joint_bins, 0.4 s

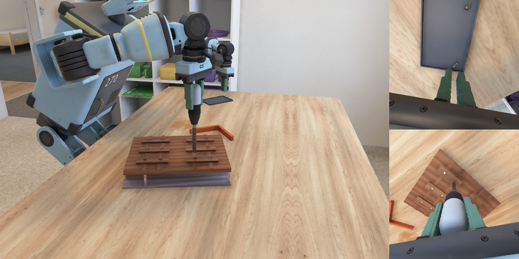R joints 137 56 -90 86 -82 103 -130, 549 -385 1001, -1 0 -100, -34 -94 0, 36. L joints 85 71 -54 96 -100 92 -118, 488 471 811, -1 -2 -100, -66 75 -1, 11. Torso joints 347. Base. Camera 779 -1251 1286, -24 89 -38, 97 25 -1

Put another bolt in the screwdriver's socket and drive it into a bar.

127 129 128 127 127 127 126 1 127 128 127 127 126 127 127 25 128 128 128 128
